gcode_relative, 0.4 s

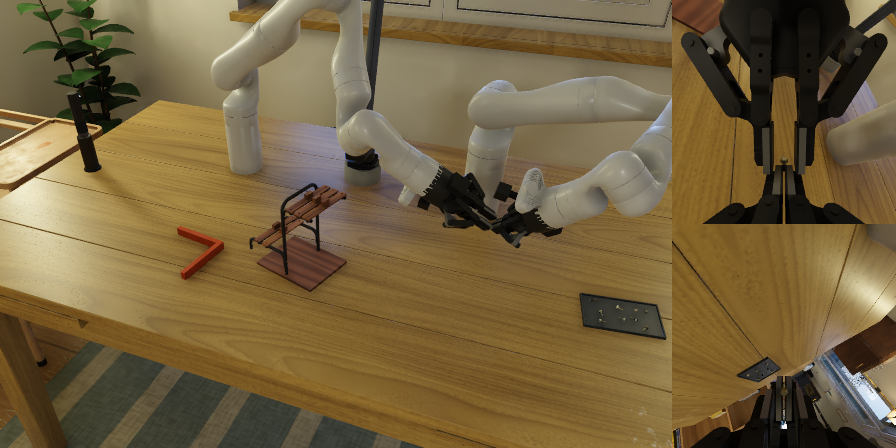R 303 364 143, -20 80 -57, -88 11 46, 18. L 301 402 130, -43 -59 -68, -88 11 46, 2. Camera 1344 449 814, -77 -30 -57, -36 93 -1

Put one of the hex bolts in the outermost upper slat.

T1 G91 G1 X0.0 Y0.1 Z0.0 A0.0 B0.0 C0.0 S0.0
T2 G91 G1 X0.0 Y0.1 Z0.0 A0.0 B0.0 C0.0 S0.0
